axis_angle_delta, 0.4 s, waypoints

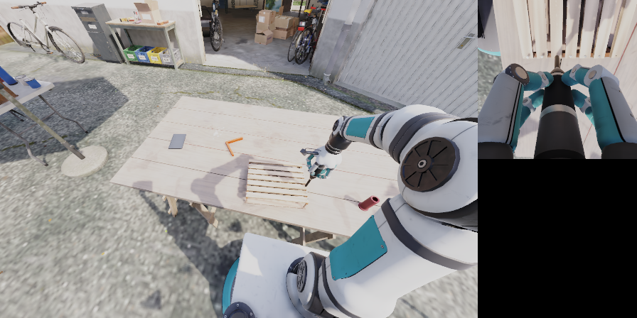R 491 -48 983, 1 3 -100, 68 -73 -1, 29, tips 0 -22 145, 22 -7 145, 14 18 145, -13 18 144, -21 -7 145. Base. Head 13 51. Camera 16 203 1578, 61 14 -78, 22 -97 0

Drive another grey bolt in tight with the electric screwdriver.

position: -0.5 -0.1 0.0; rotation: -0.93 -0.35 0.14 0.1; gripper: 1.4; thumb: 0.2 2.6 -1.7; index: -3.8 1.7 -3.3; middle: -2.2 -3.3 -3.2; ring: 2.4 -2.9 -3.0; little: 3.2 1.0 -2.5
